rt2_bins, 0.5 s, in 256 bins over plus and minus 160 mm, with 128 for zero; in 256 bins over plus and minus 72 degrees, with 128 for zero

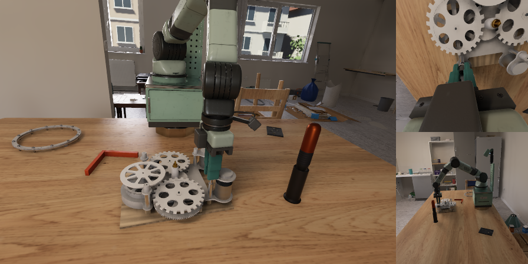R 523 63 869, 0 0 -100, -99 -14 0, 13. Camera 930 -52 1158, -90 16 -40, 15 99 6

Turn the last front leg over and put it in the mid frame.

0 128 127 123 128 128 128 255
